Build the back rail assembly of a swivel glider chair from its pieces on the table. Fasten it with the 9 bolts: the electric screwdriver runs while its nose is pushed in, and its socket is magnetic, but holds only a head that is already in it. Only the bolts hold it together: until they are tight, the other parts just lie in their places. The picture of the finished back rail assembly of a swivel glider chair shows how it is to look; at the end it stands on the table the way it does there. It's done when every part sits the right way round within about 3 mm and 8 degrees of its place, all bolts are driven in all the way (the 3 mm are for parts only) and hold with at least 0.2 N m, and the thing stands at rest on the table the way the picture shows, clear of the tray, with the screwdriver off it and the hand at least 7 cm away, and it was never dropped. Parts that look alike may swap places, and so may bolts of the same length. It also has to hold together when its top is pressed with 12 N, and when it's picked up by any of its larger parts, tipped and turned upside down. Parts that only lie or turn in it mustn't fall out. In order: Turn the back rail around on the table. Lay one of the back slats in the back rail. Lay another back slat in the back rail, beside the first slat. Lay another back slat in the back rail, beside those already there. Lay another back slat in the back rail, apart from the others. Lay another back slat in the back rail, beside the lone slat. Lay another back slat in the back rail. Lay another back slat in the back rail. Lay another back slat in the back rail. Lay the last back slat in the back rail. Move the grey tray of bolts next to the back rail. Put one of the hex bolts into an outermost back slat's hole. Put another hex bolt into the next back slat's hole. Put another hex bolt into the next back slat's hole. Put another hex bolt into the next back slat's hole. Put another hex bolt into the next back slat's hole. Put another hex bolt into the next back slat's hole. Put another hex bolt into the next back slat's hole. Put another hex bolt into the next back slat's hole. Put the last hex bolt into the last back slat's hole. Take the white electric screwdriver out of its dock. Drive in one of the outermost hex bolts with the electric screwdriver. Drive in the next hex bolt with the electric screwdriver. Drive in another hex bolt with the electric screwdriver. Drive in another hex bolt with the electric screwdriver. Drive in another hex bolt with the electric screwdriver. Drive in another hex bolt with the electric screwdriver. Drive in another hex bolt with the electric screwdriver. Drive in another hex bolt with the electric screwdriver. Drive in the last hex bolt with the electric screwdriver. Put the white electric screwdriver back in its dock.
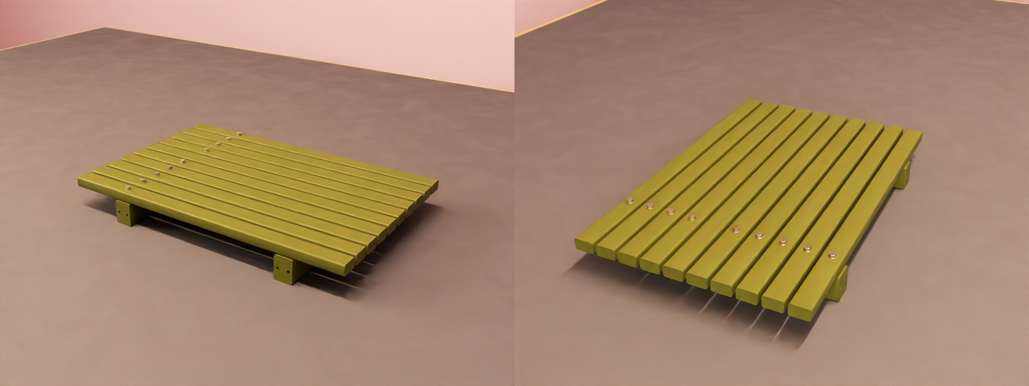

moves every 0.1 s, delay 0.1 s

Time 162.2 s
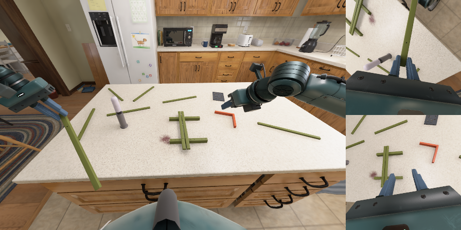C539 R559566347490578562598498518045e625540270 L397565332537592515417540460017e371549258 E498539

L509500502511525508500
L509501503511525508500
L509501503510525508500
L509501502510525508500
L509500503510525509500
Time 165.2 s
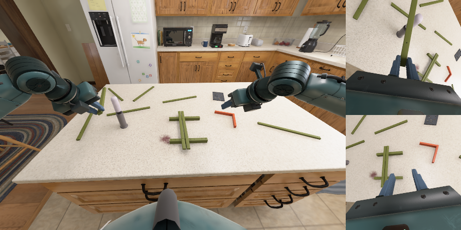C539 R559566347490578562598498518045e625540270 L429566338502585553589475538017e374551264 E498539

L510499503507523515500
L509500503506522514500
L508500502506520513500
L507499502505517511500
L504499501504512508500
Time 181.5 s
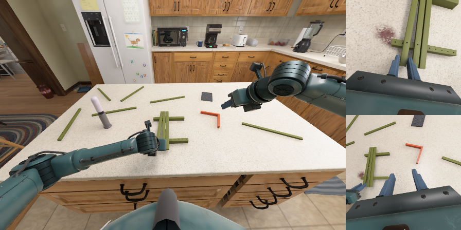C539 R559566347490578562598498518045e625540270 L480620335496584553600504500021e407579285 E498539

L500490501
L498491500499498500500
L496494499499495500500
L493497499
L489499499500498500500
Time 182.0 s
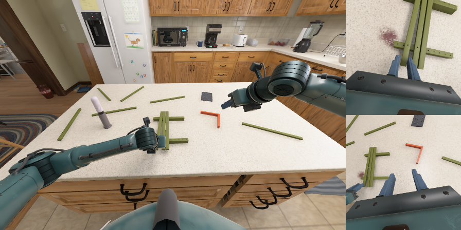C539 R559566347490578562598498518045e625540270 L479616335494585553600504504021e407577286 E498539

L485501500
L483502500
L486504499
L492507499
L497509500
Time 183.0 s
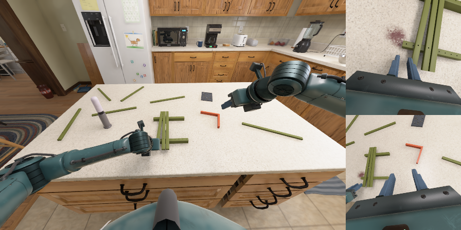C539 R559566347490578562598498518045e625540270 L473621335493585552600504505021e402578283 E498539

L507500500
L505500500
L503500500
hold
hold
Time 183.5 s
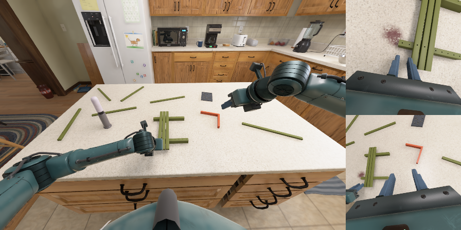C539 R559566347490578562598498518045e625540270 L475621335493585552600505505021e404579284 E498539

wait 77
L499499500
L499497500
L498492500
L497484500
L494475501500500500505
L489468501501501500500
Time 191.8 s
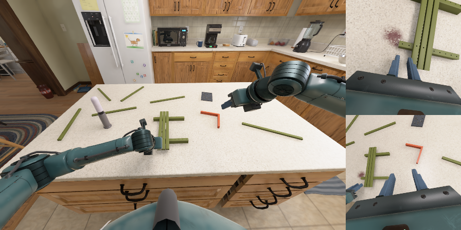C539 R559566347490578562598498518045e625540270 L475617335493585553600504505021e404577285 E498539

L484463502501502500505
L477462503502503500500
L472463504503503500507
L467464504503504500500
L465464504503504500507
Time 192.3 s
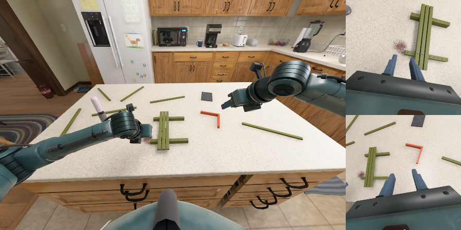C539 R559566347490578562598498518045e625540270 L465598336496583555600504502037e394567283 E498539

L465465504503504500500
L466465505503504500500
L466465506503505500500
L467466506503504500500
L470469504503503500500
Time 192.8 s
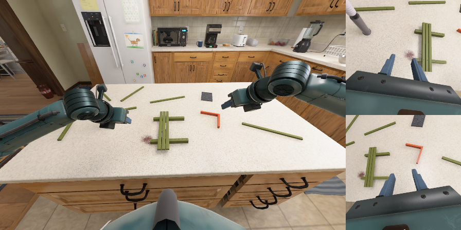C539 R559566347490578562598498518045e625540270 L444577339501579561600504492044e377553269 E498539

L476474502502503500504
L483482501501502500500
L489489502501501500500
L495495501501501500497
hold
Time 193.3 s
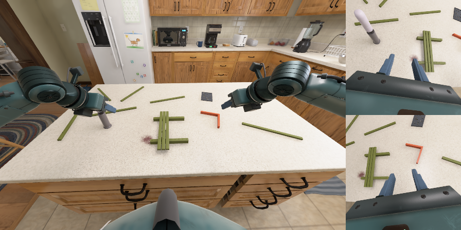C539 R559566347490578562598498518045e625540270 L434567340504578563599504489048e373549264 E498539

hold
hold
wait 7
B500502502
B500505506
B500509512
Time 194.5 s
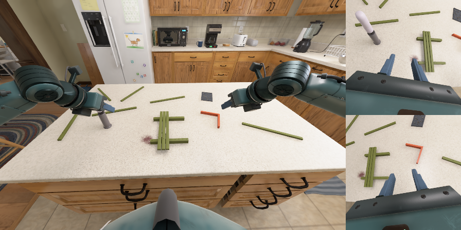C539 R559566347490578562598498518045e625540270 L434567340504577563599504488045e373549263 E498539

B500514518
B501519524
B501523529
B500526533
B500529537
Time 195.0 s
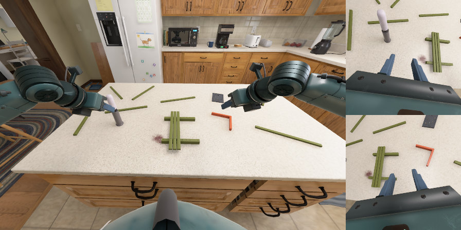C539 R559566347490578562598498518045e625540270 L434567340504577563599504488045e373549263 E498539

B500532541
B500534544
B500536546
B500537548
B500538549
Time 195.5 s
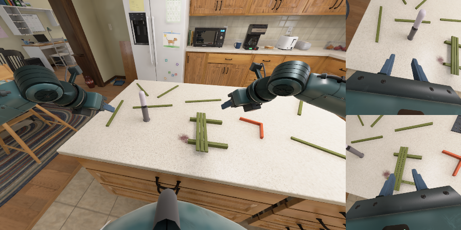C539 R559566347490578562598498518045e625540270 L434567340504577563599504488045e373549263 E498539

B500538549
B500537548
B499536547
B500536545
B500534543
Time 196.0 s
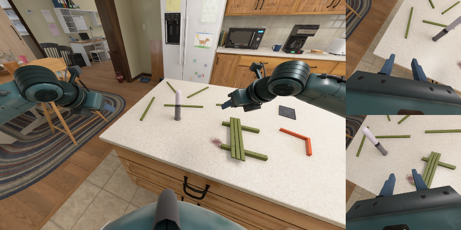C539 R559566347490578562598498518045e625540270 L434567340504577563599504488045e373549263 E498539

B500531540
B500527536
B500524531
B500521526
B501517521
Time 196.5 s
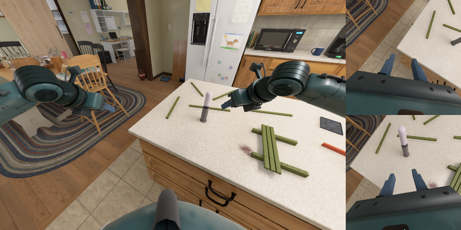C539 R559566347490578562598498518045e625540270 L434567340504577563599504488045e373549263 E498539

B501512516
B500508511
hold
B504502507
B513505517
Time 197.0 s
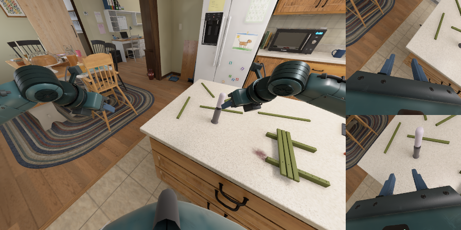C539 R559566347490578562598498518045e625540270 L434567340504577563599504488045e373549263 E498539

B523510531
L498502502 B532515544
B540518556
B546521564
B550524570
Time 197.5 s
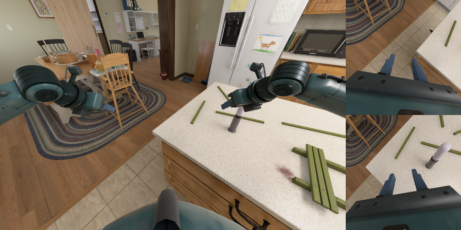C539 R559566347490578562598498518045e625540271 L434567340504577563599505488045e373549263 E498539

B552525574
B553526576
B552525575
B550524571
B546522565
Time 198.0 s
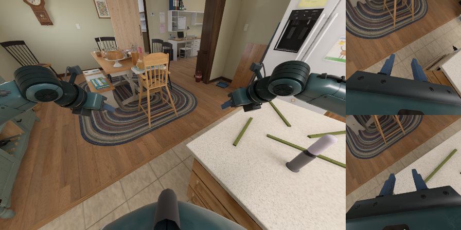C539 R559566347490578562598498518045e625540270 L434567340504577563599504488045e373549263 E498539

B540519556
B532514545
B523510534
B514506520
B505502507
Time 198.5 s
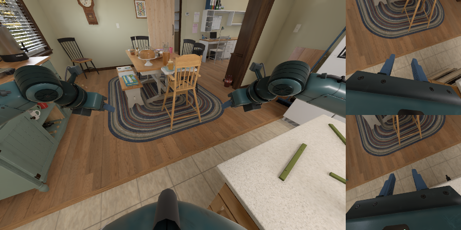C539 R559566347490578562598498518045e625540270 L434567340504577563599504488045e373549263 E498539

hold
hold
hold
hold
hold
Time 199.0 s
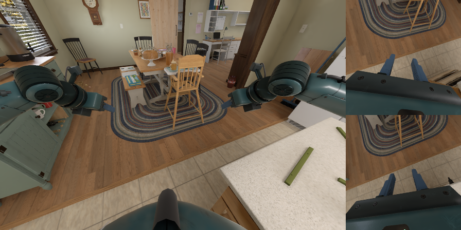C539 R559566347490578562598498518045e625540270 L434567340504577563599504488045e373549263 E498539

hold
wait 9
E497500
E479500
E448500
E414500
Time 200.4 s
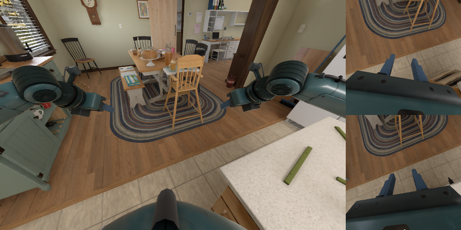C539 R557566348489578562598498520045e624540273 L432567338503577563599504490045e372549260 E497539

E389500
E381500
E392500
E420500
hold
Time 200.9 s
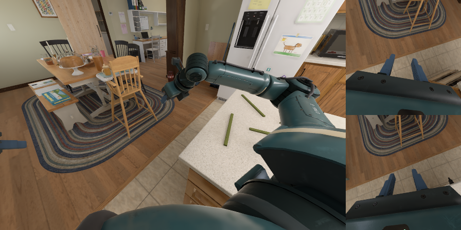C539 R487566360459578548574498567045e583540330 L384567288470577556591504542045e373549191 E466539

hold
hold
hold
hold
hold
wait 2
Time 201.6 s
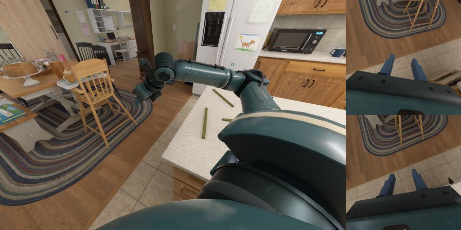C539 R466566357452578541563498578045e566540342 L376567269462577551583504556045e380549172 E457539

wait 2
R505502502500503500500
R511504505500506500500
R520507508499512500500
R527510511499517501500
R535514515499522501500
